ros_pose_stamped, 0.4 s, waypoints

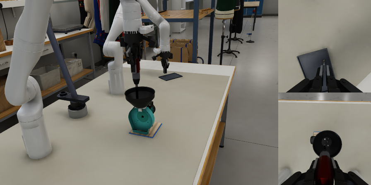R 389 -41 317, 0 0 -100, 2 -100 0, 30. L 253 695 55, -1 0 -100, -62 78 1, 6. Camera 821 -890 605, -41 82 -39, 90 42 -6
right_pose: {position: {x: 0.3886, y: -0.0414, z: 0.3166}, orientation: {x: -1.000, y: -0.011, z: 0.000, w: 0.002}}
right_gripper: {position: 0.0299}
left_pose: {position: {x: 0.2528, y: 0.6952, z: 0.0548}, orientation: {x: 0.331, y: -0.944, z: -0.003, w: 0.003}}
left_gripper: {position: 0.0060}

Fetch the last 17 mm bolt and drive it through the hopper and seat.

right_pose: {position: {x: 0.3885, y: -0.0414, z: 0.3168}, orientation: {x: -1.000, y: -0.011, z: 0.000, w: 0.002}}
right_gripper: {position: 0.0001}
left_pose: {position: {x: 0.2528, y: 0.6952, z: 0.0548}, orientation: {x: 0.331, y: -0.944, z: -0.001, w: 0.005}}
left_gripper: {position: 0.0080}
